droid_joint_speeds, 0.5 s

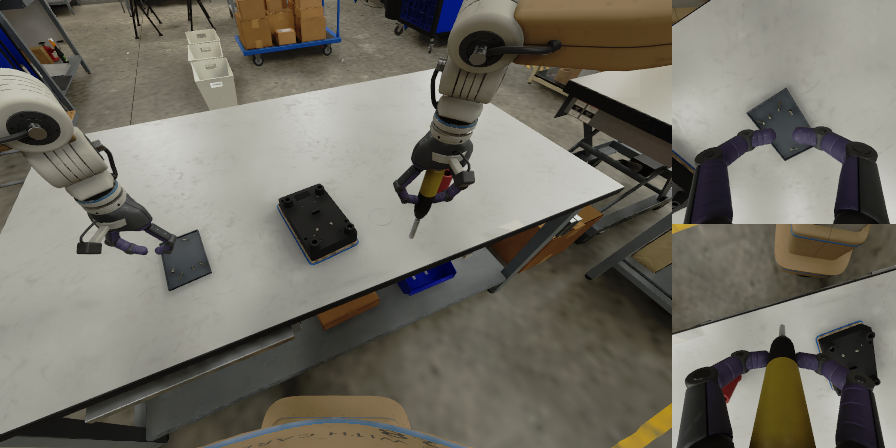R joints 116 9 -118 75 -72 30 59, 466 -164 200, 0 2 -100, -9 100 2, 23, tips 0 -22 130, 0 18 130. L joints 106 46 -116 93 -74 9 46, 411 372 108, -1 0 -100, 0 100 0, 17, tips 0 17 130, 0 -16 130. Torso joints 469. Base. Head 0 50. Camera 101 1 574, 64 0 -77, 0 -100 0

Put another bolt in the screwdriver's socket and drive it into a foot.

[0.00, 0.00, 0.00, 0.01, 0.00, 0.00, 0.00, 0.93, 0.000, 0.000, 0.000, 0.000, 0.000, 0.000, 0.00, 0.00, 0.00, 0.00, 0.00, 0.00, 0.00, 0.87, 0.000, 0.000, 0.000, 0.000, 0.000, 0.000, 0.000, -0.006, 0.004, -0.062, 0.00, 0.00]
